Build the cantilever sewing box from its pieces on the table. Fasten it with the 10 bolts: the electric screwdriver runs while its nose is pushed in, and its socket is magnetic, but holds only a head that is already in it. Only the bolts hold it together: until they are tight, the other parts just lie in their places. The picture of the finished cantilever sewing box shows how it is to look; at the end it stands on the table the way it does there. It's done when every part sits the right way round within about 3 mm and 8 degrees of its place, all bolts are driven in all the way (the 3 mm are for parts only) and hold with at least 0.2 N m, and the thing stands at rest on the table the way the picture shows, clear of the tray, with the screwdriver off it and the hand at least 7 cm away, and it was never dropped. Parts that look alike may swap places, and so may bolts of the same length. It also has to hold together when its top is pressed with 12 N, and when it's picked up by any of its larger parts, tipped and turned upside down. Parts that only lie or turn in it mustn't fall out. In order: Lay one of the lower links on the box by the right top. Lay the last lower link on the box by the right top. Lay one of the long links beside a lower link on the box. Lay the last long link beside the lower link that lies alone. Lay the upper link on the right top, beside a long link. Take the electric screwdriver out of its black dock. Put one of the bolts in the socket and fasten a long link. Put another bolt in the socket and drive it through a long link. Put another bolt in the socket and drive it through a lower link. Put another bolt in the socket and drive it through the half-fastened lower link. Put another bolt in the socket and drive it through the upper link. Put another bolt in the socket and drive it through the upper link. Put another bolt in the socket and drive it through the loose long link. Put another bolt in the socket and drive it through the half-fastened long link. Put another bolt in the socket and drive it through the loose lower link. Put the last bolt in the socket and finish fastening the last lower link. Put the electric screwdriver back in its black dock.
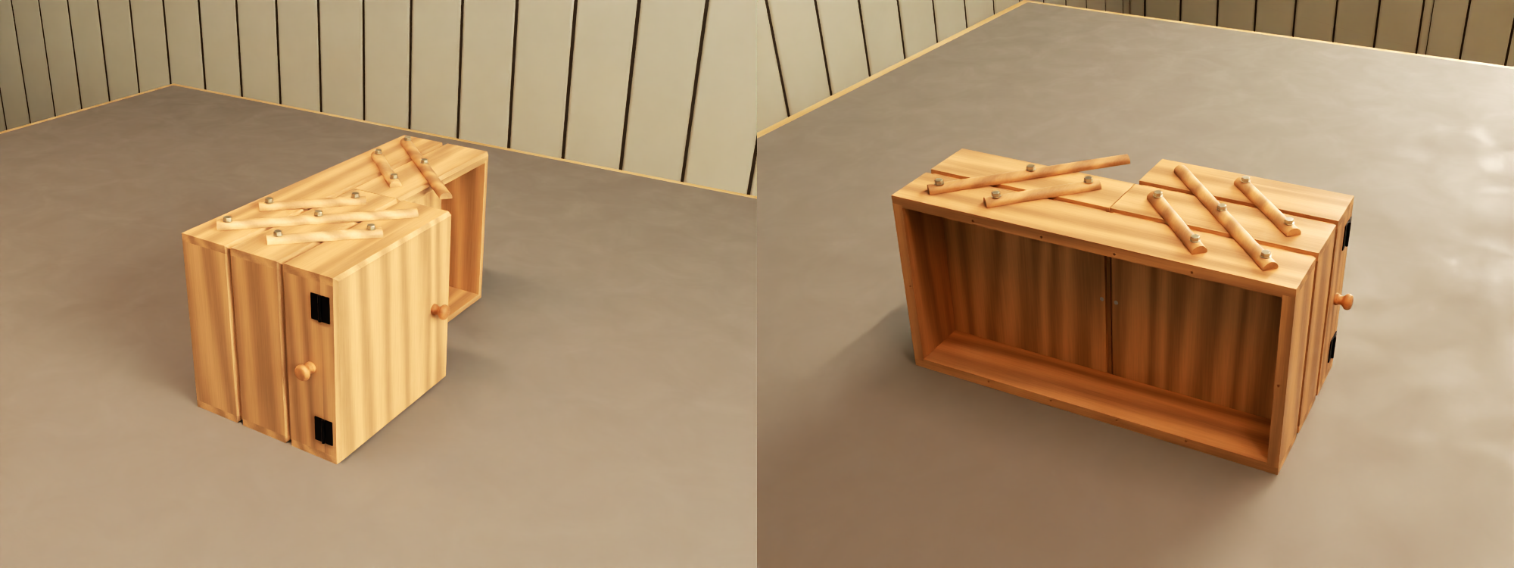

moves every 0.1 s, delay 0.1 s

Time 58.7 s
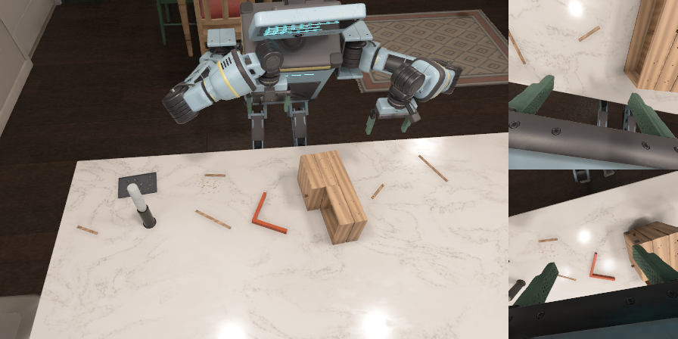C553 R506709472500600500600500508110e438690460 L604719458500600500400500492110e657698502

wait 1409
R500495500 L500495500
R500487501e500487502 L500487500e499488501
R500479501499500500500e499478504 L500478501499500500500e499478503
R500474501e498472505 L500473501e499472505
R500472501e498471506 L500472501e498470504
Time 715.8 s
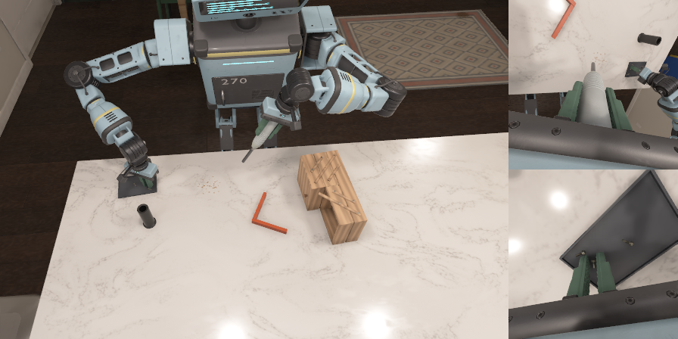C553 R390786449500600499406500535011e345698503 L499709445453588496412452492032e595687464

R500489501500501500503 L479509497499500505500
R501486503500504500500 L487507498
R503484506500509500494 L494505499
R503485508500511500500
R502489508501510500500 L500500501
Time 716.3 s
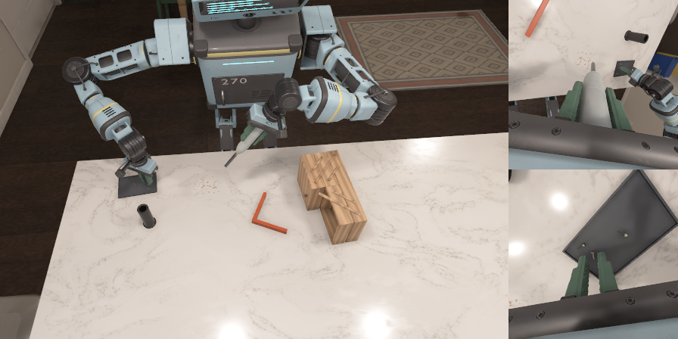C553 R391780451499600499409500541009e344695505 L489713443446584495416446493032e590692461

R501494505501507500500
R501497502
hold
hold
hold
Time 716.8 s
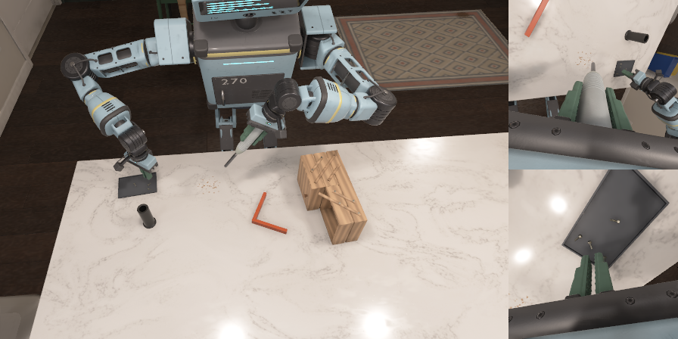C553 R391777453499600500413500550007e343693506 L489714443446584495416446493032e590692461

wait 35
R500502500
R500504500500499500500
R500507499500497500500
R501511499500496500500
R501514499500496500500
R501515500500497500500
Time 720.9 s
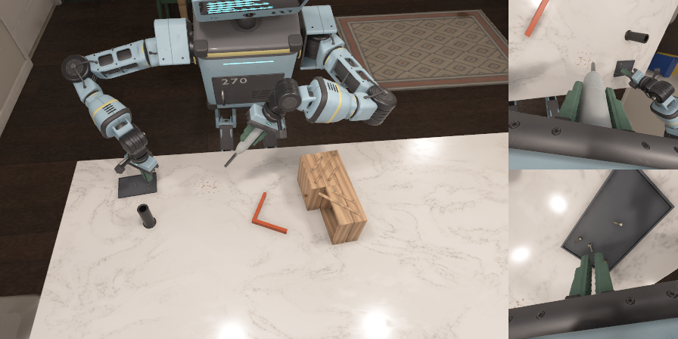C553 R391780453499600500412500547007e344695505 L489714443446584495416446493032e590692461

R500514500500498500500
R500511500
R500507499
R500504499
hold
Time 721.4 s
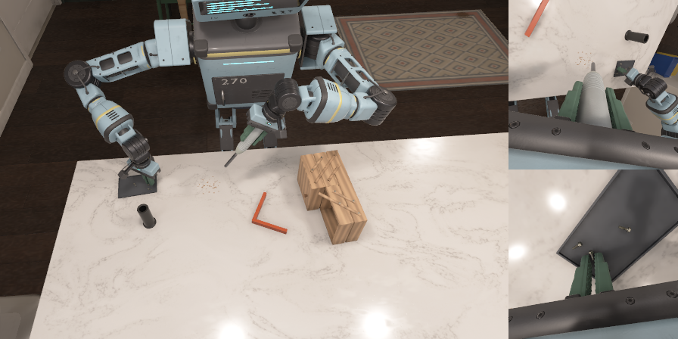C553 R391786452499600500410499544007e345698504 L489714443446584495416446493032e590692461

hold
R500502500499499499493
hold
R500502500500500500500
hold
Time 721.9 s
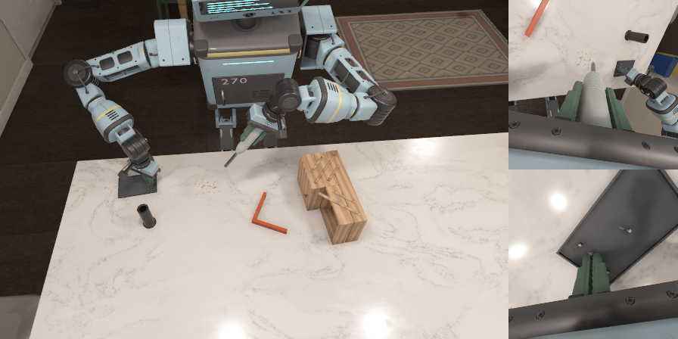C553 R391786452500600499410500543002e345698504 L489714443446584495416446493032e590692461

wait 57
R500500500
R499498500
R500493500
R500489500
R503486500500498499500
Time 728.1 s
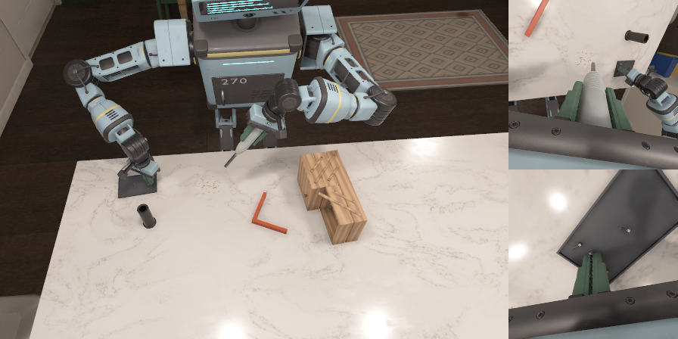C553 R391785452500600499410500543002e345697504 L489714443446584495416446493032e590692461

R507483501500494498500
R513483499500488497500
R520484497499482495500
R529485495499475492500
R535486494498469490500
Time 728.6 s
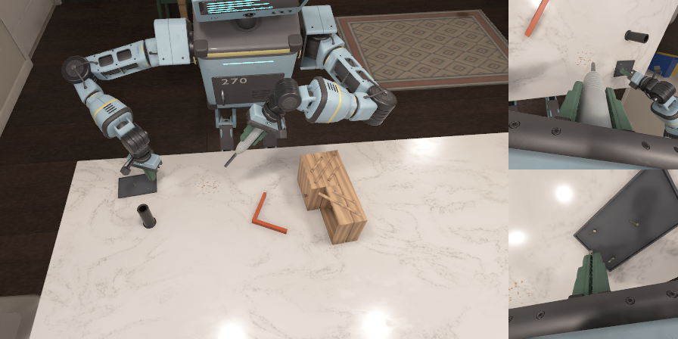C553 R397777452505600499404505527002e344695504 L489714443446584495416446493032e590692461

R540487494496465489500
R542488494495464488500e506510485
R542488493493464488500
R542488493491464488500
R542488493490465488500
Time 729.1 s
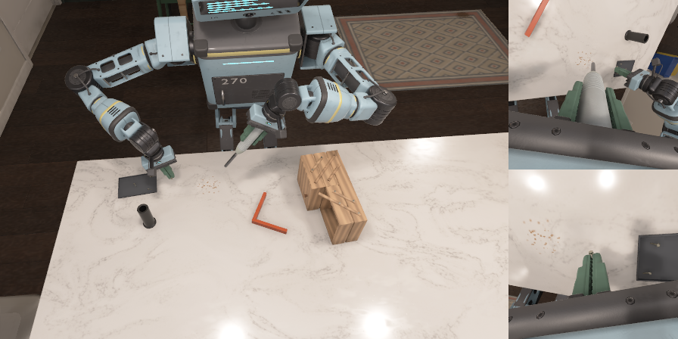C553 R418769448525597501410523464002e347700497 L489714443446584495416446493032e590692461

R541486492489465488500
R542485493487465488500
R543485493485466487500
R543486494484468487500
R541486494484469488500
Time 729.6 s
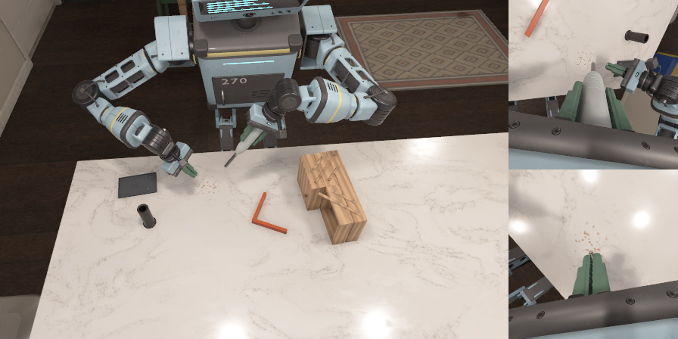C553 R441762445545589503458524412002e354709487 L489714443446584495416446493032e590692461

R538485494485473489500e515510481
R534484495487478491500
R526486497490485493500
R519488499494491496500 L500499500
R512492500497495498500
